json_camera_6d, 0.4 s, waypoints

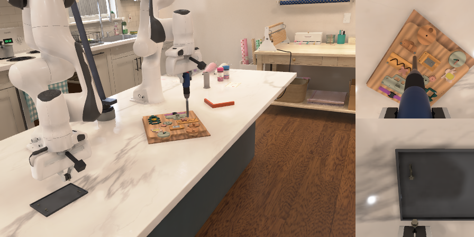R -366 190 1040, 6 94 34, -62 31 -72, 2. L 36 -174 1387, 7 94 34, -68 30 -67, 35. Camera 567, -6 -94 -35
{"right": {"position": [-0.366, 0.190, 1.040], "rotation": [0.784, 0.169, -0.597, -0.617, 0.307, -0.724], "gripper": 0.002}, "left": {"position": [0.036, -0.174, 1.387], "rotation": [0.733, 0.186, -0.655, -0.677, 0.295, -0.674], "gripper": 0.035}}

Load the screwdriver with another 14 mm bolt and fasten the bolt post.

{"right": {"position": [-0.366, 0.187, 1.039], "rotation": [0.784, 0.171, -0.596, -0.617, 0.307, -0.724], "gripper": 0.000}, "left": {"position": [0.036, -0.175, 1.387], "rotation": [0.733, 0.185, -0.655, -0.677, 0.295, -0.674], "gripper": 0.025}}
